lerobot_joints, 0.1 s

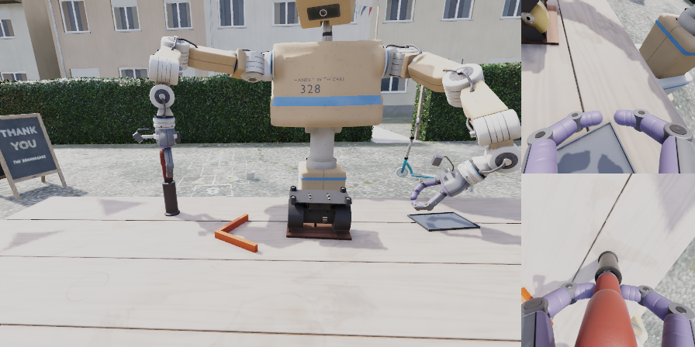R joints 111 62 -130 86 -68 9 -96, 378 -513 124, 2 -3 -100, -87 -49 0, 23, tips 0 -21 130, 0 19 130. L joints 76 18 -124 34 -60 70 104, 389 206 54, -38 -64 -66, -92 27 27, 12, tips 0 15 130, 0 -14 130. Torso joints 507. Base. Camera 1160 -163 366, -96 -8 -28, -8 100 -2
{"right_j1.pos": 111.2, "right_j2.pos": 61.6, "right_j3.pos": -130.0, "right_j4.pos": 86.1, "right_j5.pos": -68.2, "right_j6.pos": 8.6, "right_j7.pos": -96.2, "right_grip.pos": 18, "right_thumb_x.pos": 0.0, "right_thumb_y.pos": -20.8, "right_thumb_z.pos": 130.1, "right_index_x.pos": 0.0, "right_index_y.pos": 18.6, "right_index_z.pos": 129.6, "left_j1.pos": 76.5, "left_j2.pos": 17.9, "left_j3.pos": -124.3, "left_j4.pos": 34.5, "left_j5.pos": -60.0, "left_j6.pos": 70.1, "left_j7.pos": 103.8, "left_grip.pos": 10, "left_thumb_x.pos": 0.0, "left_thumb_y.pos": 14.9, "left_thumb_z.pos": 129.8, "left_index_x.pos": 0.0, "left_index_y.pos": -13.9, "left_index_z.pos": 130.3, "t1.pos": 507.3, "forward.pos": 0.0, "left.pos": 0.0, "turn_left.pos": 0.0}

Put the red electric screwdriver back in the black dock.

{"right_j1.pos": 107.1, "right_j2.pos": 62.4, "right_j3.pos": -125.9, "right_j4.pos": 85.3, "right_j5.pos": -68.5, "right_j6.pos": 6.8, "right_j7.pos": -97.2, "right_grip.pos": 6, "right_thumb_x.pos": 0.0, "right_thumb_y.pos": -6.6, "right_thumb_z.pos": 122.1, "right_index_x.pos": 0.0, "right_index_y.pos": -3.2, "right_index_z.pos": 115.8, "left_j1.pos": 75.6, "left_j2.pos": 17.1, "left_j3.pos": -125.8, "left_j4.pos": 33.0, "left_j5.pos": -58.1, "left_j6.pos": 71.5, "left_j7.pos": 104.8, "left_grip.pos": 10, "left_thumb_x.pos": 0.0, "left_thumb_y.pos": 15.0, "left_thumb_z.pos": 129.9, "left_index_x.pos": 0.0, "left_index_y.pos": -14.2, "left_index_z.pos": 130.4, "t1.pos": 513.1, "forward.pos": 0.0, "left.pos": 0.0, "turn_left.pos": 0.0}
